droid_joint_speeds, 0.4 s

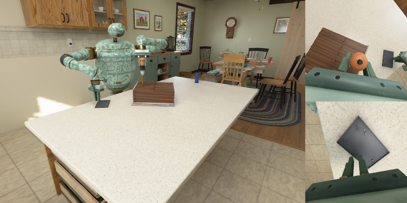R joints 98 40 -100 87 -120 91 -112, 566 -234 800, 0 0 -100, 73 68 0, 15. L joints 120 37 -90 106 107 -94 86, 587 121 1043, 52 -13 -85, -24 -97 0, 35. Torso joints 226. Base. Camera 1854 -268 1240, -88 33 -35, 35 94 0

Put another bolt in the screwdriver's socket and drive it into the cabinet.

[-0.07, -0.02, 0.00, 0.04, -0.04, -0.04, 0.16, 0.88, 0.00, 0.00, 0.00, 0.00, 0.00, 0.00, 0.00, 1.00, 0.000, 0.000, 0.000, 0.000]
